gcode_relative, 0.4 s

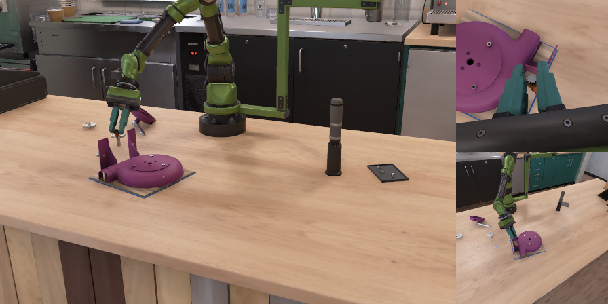R 445 -124 127, 66 12 -74, 36 -92 16, 17. Camera 1647 825 614, -84 -41 -36, -43 90 -2

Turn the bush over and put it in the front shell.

G91 G1 X10.6 Y62.0 Z-6.2 A9.8 B-12.4 C-3.9 S14.4
